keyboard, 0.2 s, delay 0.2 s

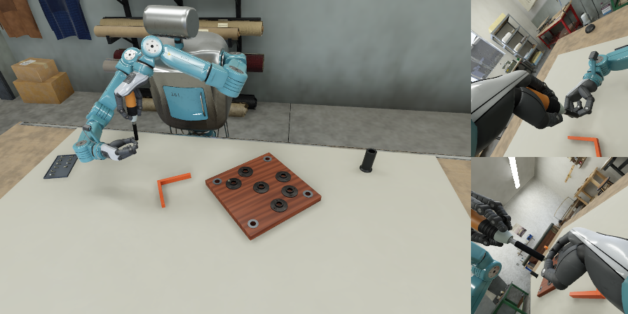R -363 594 832, 90 -16 41, 41 0 -91, 0, tips 18 40 106, 19 54 108, 7 45 64. L -360 481 832, -4 99 -12, 67 11 74, 21, tips 15 -22 125, 24 -59 126, 6 -57 126. Base. Camera 1550, -2 63 78, 100 3 0

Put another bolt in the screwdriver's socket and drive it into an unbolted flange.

L> r8 s3 x15
